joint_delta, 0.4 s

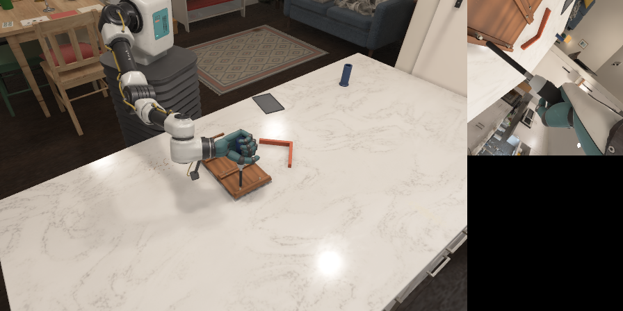R joints 56 28 53 93 -65 -162, 754 -332 202, 99 13 -6, -13 99 -10, 0, tips 35 62 104, 20 36 70, 5 35 70, -9 31 65, -23 35 56. Torso joints 276. Base. Camera 1077 -949 832, -42 62 -67, 83 55 -1

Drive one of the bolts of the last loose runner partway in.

R485501526493520518500t499503499i500509485m499508487r499511489l508513499 B500500500
